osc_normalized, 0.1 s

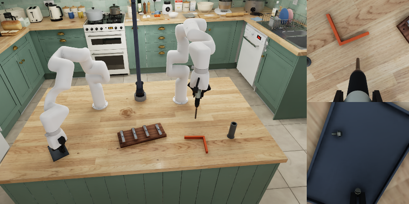R 542 -493 38, 1 1 -100, -83 56 0, 2. L 447 354 327, 0 0 -100, -45 -89 0, 34. Camera 1444 44 1028, -80 4 -60, 7 100 -3

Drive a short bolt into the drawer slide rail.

[-0.002, 0.001, 0.050, 0.020, 0.000, 0.059, 1.00, 0.004, -0.133, 0.004, -0.015, -0.001, -0.014, 1.00]
